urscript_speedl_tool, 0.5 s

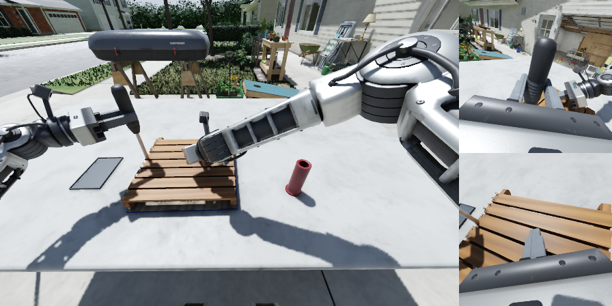R -111 335 408, -41 62 67, 85 0 53, 0. L -274 193 398, 76 2 65, 65 0 -76, 34. Base. Head 0 40. Camera 404, 0 64 77, 100 0 0

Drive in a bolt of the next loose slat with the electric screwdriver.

speedl(in_tool([0.000, 0.000, 0.000, 0.00, 0.00, 0.00]), a=5) # right
rq_move(254) # right
speedl(in_tool([0.019, -0.020, 0.019, 0.00, 0.00, 0.00]), a=5) # left
rq_move(200) # left
set_base([0.000, 0.000, 0.000])
set_head([0.00, 0.00])
